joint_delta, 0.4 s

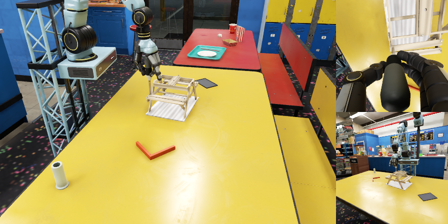R joints 17 5 7 142 -2 31 14, 437 -67 243, 3 -1 -100, 92 -38 3, 24, tips 0 -21 176, 30 20 177, 0 26 178, -30 95 176. Torso joints 510. Base. Camera 729 -1325 729, -13 86 -49, 99 14 -1

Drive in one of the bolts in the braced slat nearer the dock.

R506486496496505517486485t500523490i500481492m500477491r500500500 B500500500
